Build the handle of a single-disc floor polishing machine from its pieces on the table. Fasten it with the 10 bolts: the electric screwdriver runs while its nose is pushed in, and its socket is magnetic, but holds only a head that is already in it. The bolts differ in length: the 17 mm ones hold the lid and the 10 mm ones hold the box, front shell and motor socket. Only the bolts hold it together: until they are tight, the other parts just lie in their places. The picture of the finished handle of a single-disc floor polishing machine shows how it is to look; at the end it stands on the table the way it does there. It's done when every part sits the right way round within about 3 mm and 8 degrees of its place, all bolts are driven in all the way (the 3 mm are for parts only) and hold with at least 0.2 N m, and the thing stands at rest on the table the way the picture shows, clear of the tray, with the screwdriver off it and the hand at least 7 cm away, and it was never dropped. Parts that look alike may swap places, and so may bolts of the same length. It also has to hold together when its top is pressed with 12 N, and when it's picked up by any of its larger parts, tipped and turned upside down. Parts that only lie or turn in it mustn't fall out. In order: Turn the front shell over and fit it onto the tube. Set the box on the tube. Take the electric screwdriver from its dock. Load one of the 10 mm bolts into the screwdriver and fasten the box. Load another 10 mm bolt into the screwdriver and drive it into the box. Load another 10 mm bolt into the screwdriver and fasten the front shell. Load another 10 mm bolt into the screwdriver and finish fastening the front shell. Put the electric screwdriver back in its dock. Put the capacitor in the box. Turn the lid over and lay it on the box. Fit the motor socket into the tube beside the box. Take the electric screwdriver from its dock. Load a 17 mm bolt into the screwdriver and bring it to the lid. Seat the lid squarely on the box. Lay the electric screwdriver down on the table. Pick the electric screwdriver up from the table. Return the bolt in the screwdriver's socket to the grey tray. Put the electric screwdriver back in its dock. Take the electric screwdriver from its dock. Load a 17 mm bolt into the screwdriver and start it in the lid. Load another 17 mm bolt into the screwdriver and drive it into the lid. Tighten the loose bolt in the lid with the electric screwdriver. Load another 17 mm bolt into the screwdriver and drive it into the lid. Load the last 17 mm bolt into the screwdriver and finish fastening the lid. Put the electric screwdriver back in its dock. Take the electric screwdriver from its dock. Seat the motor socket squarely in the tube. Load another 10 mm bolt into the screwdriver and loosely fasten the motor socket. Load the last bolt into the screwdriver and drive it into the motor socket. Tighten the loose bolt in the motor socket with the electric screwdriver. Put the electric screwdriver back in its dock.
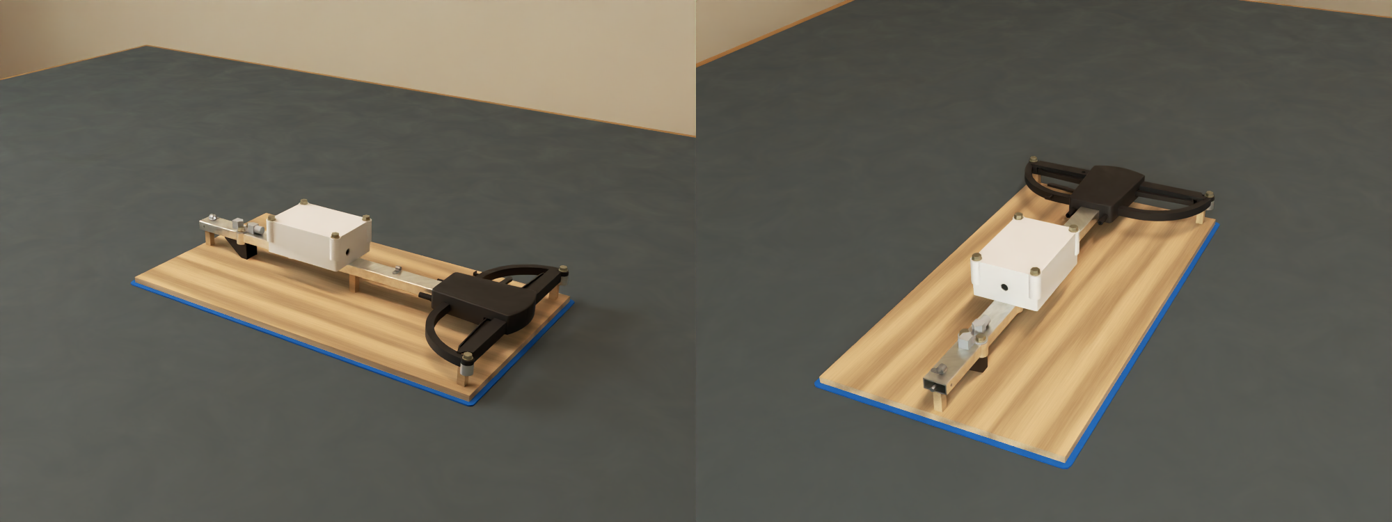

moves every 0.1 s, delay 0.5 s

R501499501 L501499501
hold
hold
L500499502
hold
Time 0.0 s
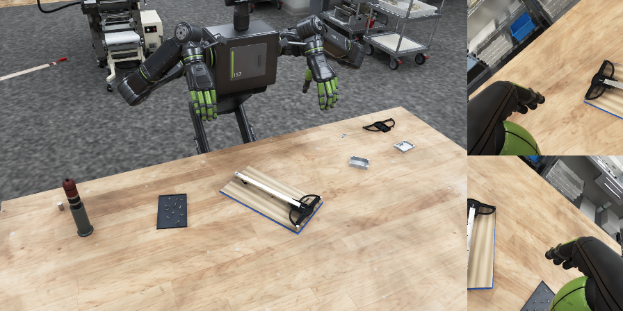C538 R479652503500600500538500407096t515488623i521606624m504606625r487607622l472604602e415655536 L566653520500600500462500592096t515512623i521394624m504394625r487393622l472396602e610643583

R500498502
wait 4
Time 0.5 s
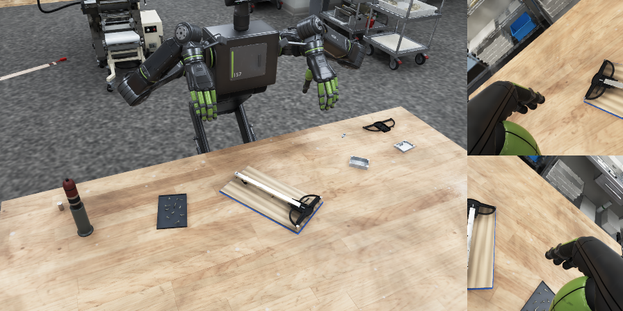C538 R479652503500600500538500407096t515488623i521606624m504606625r487607622l472604602e415655536 L566653520500600500462500592096t515512623i521394624m504394625r487393622l472396602e610643583

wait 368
R501495502 L501495501
R501487502e500488500 L501487501e500488500
R501478501e499479501 L500478502e500479500
R500472501e499473501 L500472502e501473500
R500472502e499473501 L501472502e501473500
R500474502e500474500 L501474501e501474500
R501478501e500479500 L500479501
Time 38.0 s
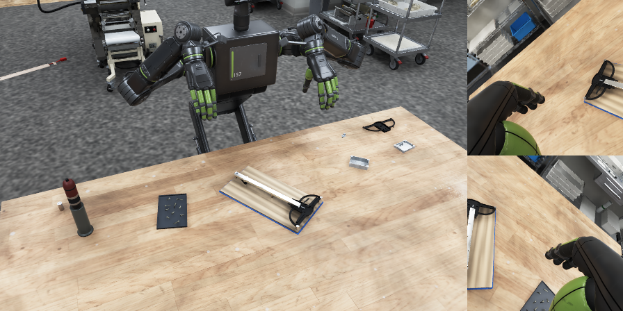C538 R479650503500600501538501407096t515488623i521606624m504606625r487607622l472604602e415653535 L566651520500600500462500592096t515512623i521394624m504394625r487393622l472396602e610641583

R501486501 L500486501
hold
L501499502
hold
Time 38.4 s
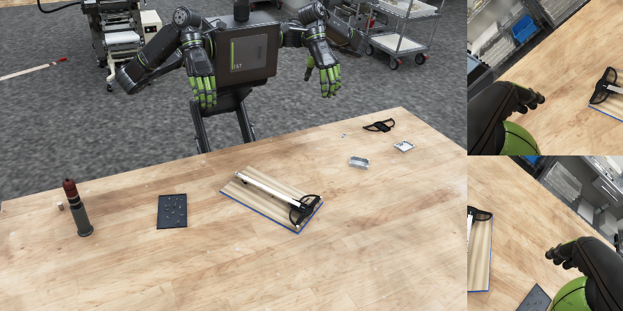C538 R479638503500600500538500407096t515488623i521606624m504606625r487607622l472604602e415641536 L566640520500600500462500592096t515512623i521394624m504394625r487393622l472396602e610629584

L501498502
hold
hold
hold
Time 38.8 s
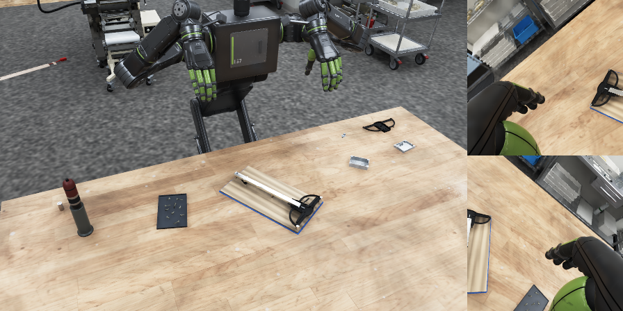C538 R479635503500600500538500407096t515488623i521606624m504606625r487607622l472604602e415639535 L566637520500600500462500592096t515512623i521394624m504394625r487393622l472396602e610626583

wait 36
B500500502
B500500511
B500499526
B499498543
B499497557
B499497565
B499497567
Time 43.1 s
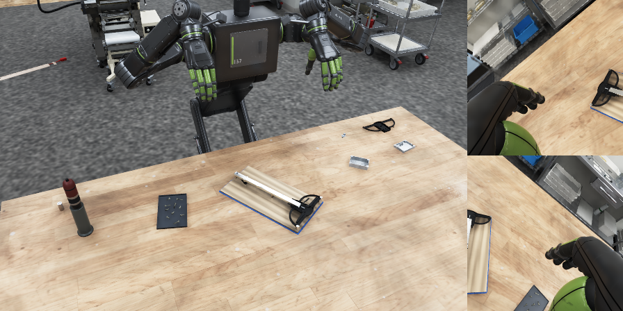C538 R481635502500600500540500408096t515488623i521606624m504606625r487607622l472604602e416638534 L568636522500600500460500592096t515512623i521394624m504394625r487393622l472396602e610626585

B499497563
B499497554
B499498541
B499499524
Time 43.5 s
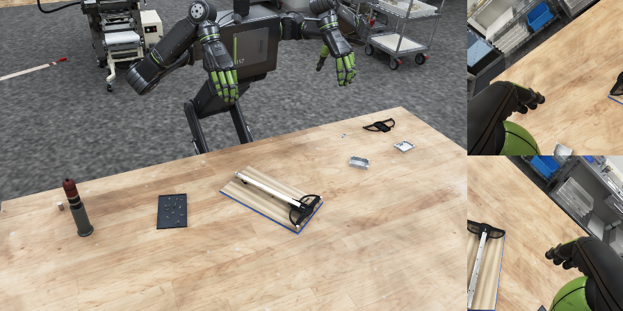C538 R503635500500600500555500416096t515488623i521606624m504606625r487607622l472604602e432638522 L585636534500600500445500583096t515512623i521394624m504394625r487393622l472396602e615626602

hold
hold
hold
hold
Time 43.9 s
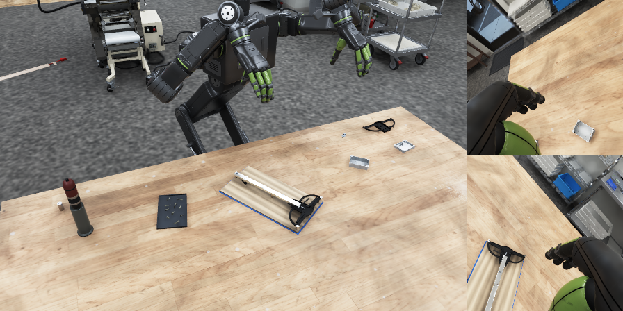C538 R520635501500600500566500425096t515488623i521606624m504606625r487607622l472604602e449638511 L597636546500600500434500575096t515512623i521394624m504394625r487393622l472396602e618626620

hold
hold
hold
hold
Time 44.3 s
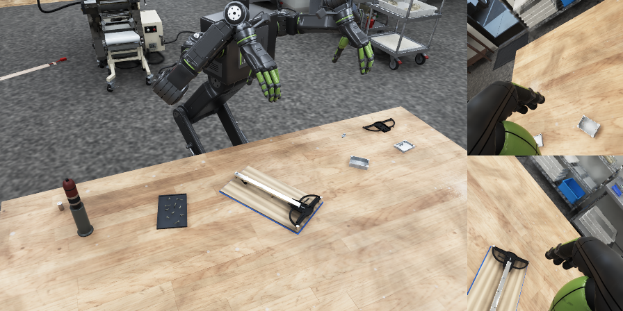C538 R522635501500600500567500426096t515488623i521606624m504606625r487607622l472604602e451638510 L598636547500600500433500574096t515512623i521394624m504394625r487393622l472396602e618626621

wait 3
Lr500502500
Li501500500m501500500r500520501l501508504
Li502500500r501551487l503537506
Li502500500m502500500r502562457l507561486
Lr502540448l506552460
Lr502514464l504525456
Lr501501487
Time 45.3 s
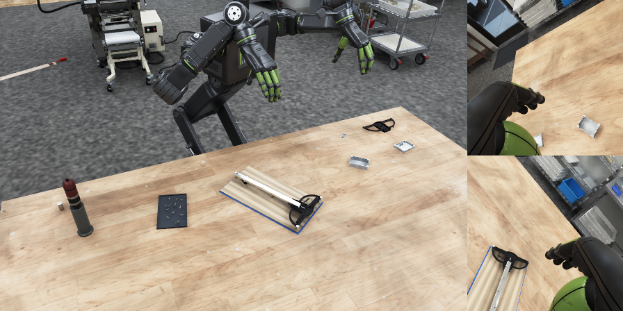C538 R522635501500600500567500426096t515488623i521606624m504606625r487607622l472604602e451638510 L598636547500600500433500574096t515512623i521394624m504394625r487400622l472398603e618626621

hold
Lr500500498
Lr500500498l501500498
Lr500500498
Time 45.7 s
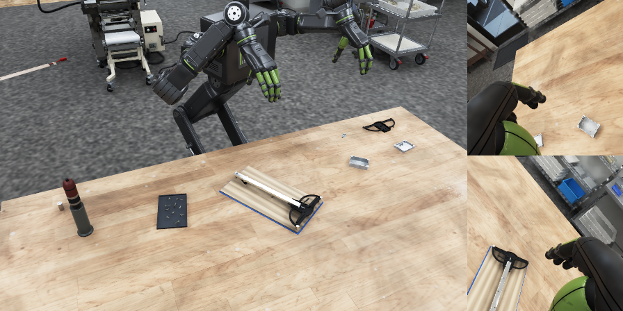C538 R522635501500600500567500426096t515488623i521606624m504606625r487607622l472604602e451638510 L598636547500600500433500574096t515512623i523394624m506394625r490460572l479462571e618626621

Ll500500498
Lr500499499
Lr500499499
Ll500499499
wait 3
L502501503t500499500m500501500
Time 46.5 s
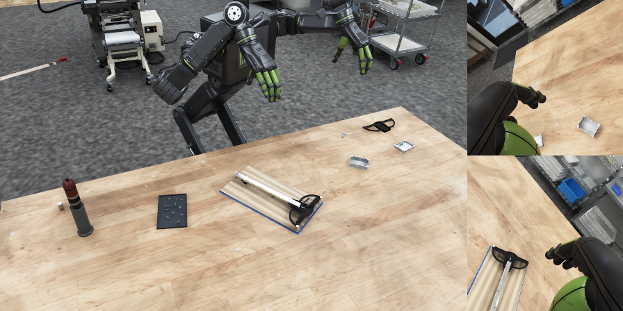C538 R522635501500600500567500426096t515488623i521606624m504606625r487607622l472604602e451638510 L598636547500600500433500574096t515512623i523394624m506394625r490460566l479461560e618626621

L505506505500501500500e505499510
L511513509e511497521
L519523515500502500500e516502531
L526531520499503500500
L529536522500504500500
L530536521500504501500t500486501i500512501m500510500
L529537521500504501500t500483501i500515501m500512500
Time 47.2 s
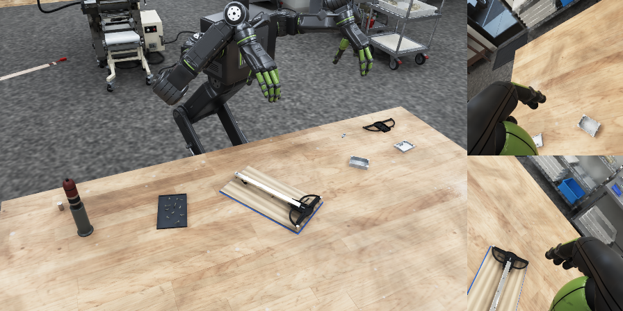C538 R521635501500600500567500426096t515488623i521606624m504606625r487607622l472604602e451639510 L601641549500600500434500575096t515511623i523394624m506395625r490460566l479461560e620626626

L528538521500504500500t500485501i501513500m500512500e508522539
L528538521500504500500t500494500i501504500m500511500
L529537521500504500500t500497500i500504500m500505500
L530537521500504500500i500501500m501500500
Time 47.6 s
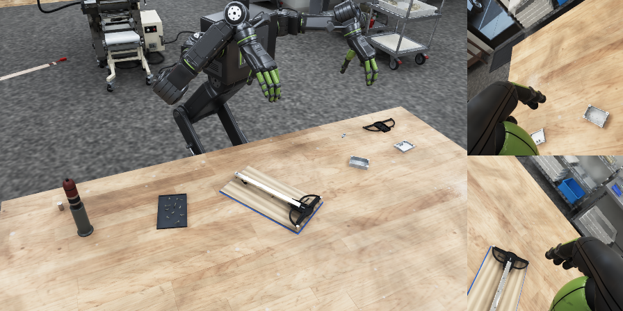C538 R522635501500600500567500426096t515488623i521606624m504606625r487607622l472604602e451638510 L612654557500600500438500578095t515508624i523398625m506397625r490460566l479461560e627634641

L530536522499503500500t500494500i500503500m501500500r500500499l500500499
L529536523499503500500t500490500i500504500m500503500r500500497l500500497
L529536524500504500500t500501500i500502500m499503500r499500500l500501500
L529537522500504500500r500500501l500500501
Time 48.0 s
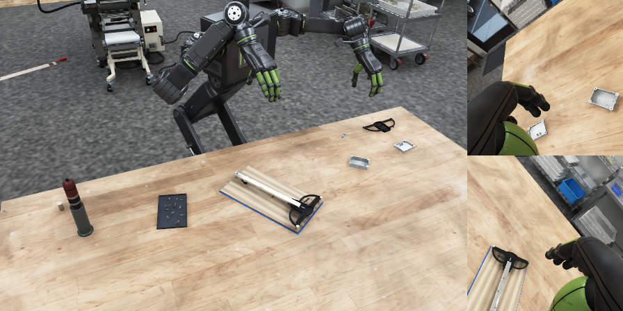C538 R522635501500600500567500426096t515488623i521606624m504606625r487607622l472604602e451638510 L624671566500600500443499582067t515493624i524411625m506412625r490460566l479461560e629643657

L529538520500504500500i500499500
L529538519500504500500e496505518
L528536518500503500500
L522532515499502499500
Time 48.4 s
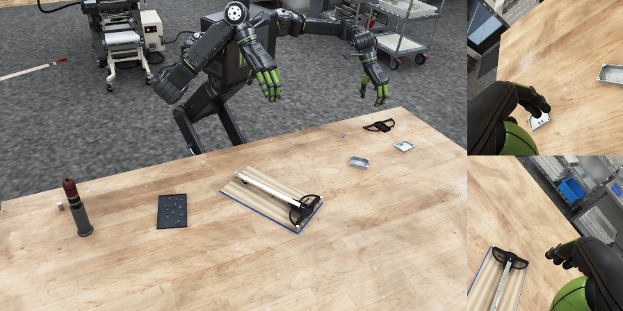C538 R522635501500600500567500426096t515488623i521606624m504606625r487607622l472604602e451638510 L637687575500600500447500585058t515487624i524415625m506413625r490460564l478461558e628650672

L515526511499502499500
L508517506
L503509503
L500504501
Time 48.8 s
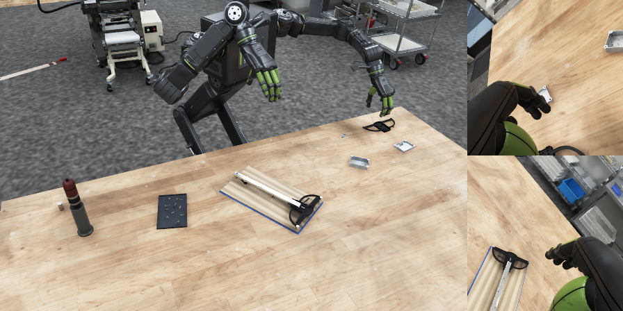C538 R522635501500600500567500426096t515488623i521606624m504606625r487607622l472604602e451639510 L650704583499600501452499588064t515492624i524414625m506414625r490460566l478461559e626653680

L499500500500500500500
hold
hold
hold
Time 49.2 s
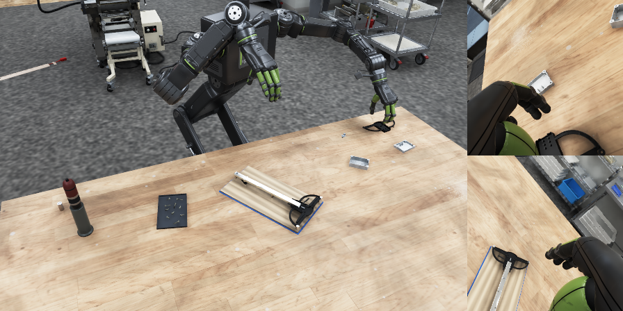C538 R522635501500600500567500426096t515488623i521606624m504606625r487607622l472604602e451639510 L654713586500600500454500589064t515492624i524414625m506414625r490460566l478461559e625655681

hold
hold
L500499501
hold
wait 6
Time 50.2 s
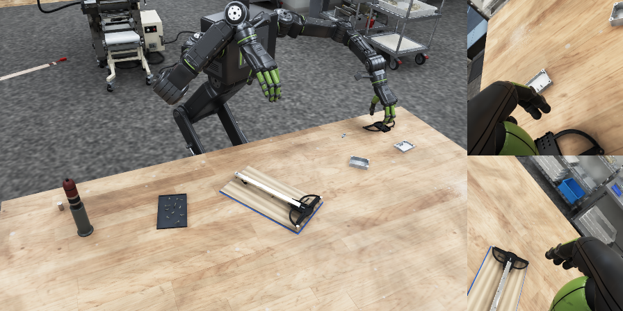C538 R522635501500600500567500426096t515488623i521606624m504606625r487607622l472604602e451639510 L654713586500600500454500589064t515492624i524414625m506414625r490460566l478461559e625655681

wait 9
L499503501
L500508503
L501515504500501500500
L501521504
L500521503500501500500
L500518502500501500500
L500512501
L499507501
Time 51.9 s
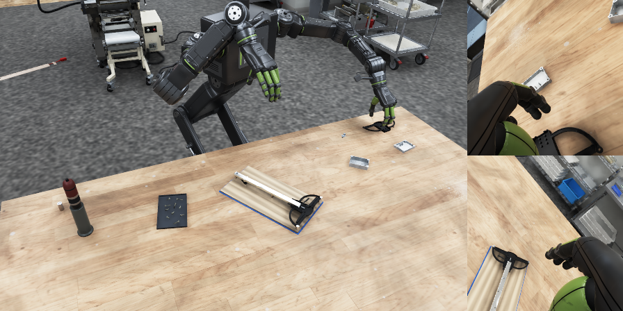C538 R522635501500600500567500426096t515488623i521606624m504606625r487607622l472604602e451639510 L655718587500600500455500589064t515492624i524414625m506414625r490460566l478461559e625656682

L499503501
hold
hold
Lm501500500
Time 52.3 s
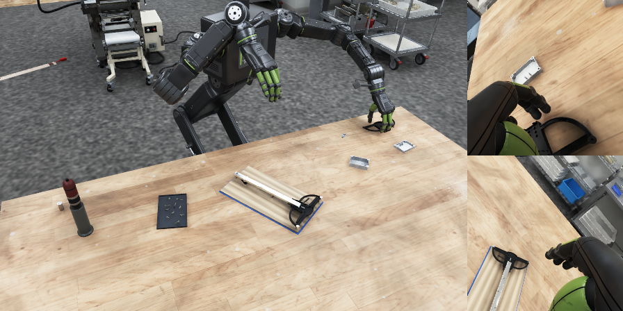C538 R522635501500600500567500426096t515488623i521606624m504606625r487607622l472604602e451639510 L655725588499600500456500590064t515492624i524414625m506414625r490460566l478461559e625659681

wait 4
L500500501
hold
L499500501t500497500i500502500m500502500
Lt500495500i500505500m499505500
Lt500495500i500505500
Lt500495500i500505500m500505500
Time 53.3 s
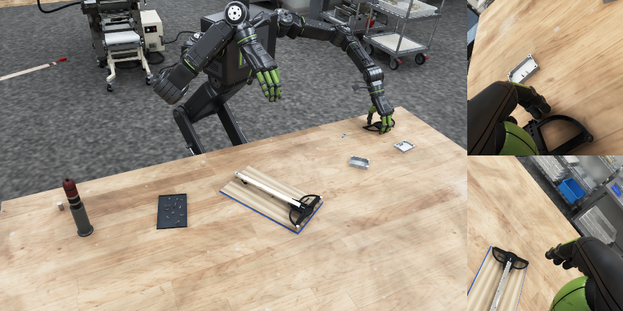C538 R522635501500600500567500426096t515488623i521606624m504606625r487607622l472604602e451639510 L655726588500600500456500590063t515492624i524414625m507414625r490460566l478461559e625659681

Lt500496500i500505500m500505500
Lt500496500i500505500m500505500
Lt500496500i500505500m500505500
Lt500501500i500501500m500500501
Lt500496500i500502500m500501500r500500499
Lt500492499i499503499m500502499r500500497l501500497
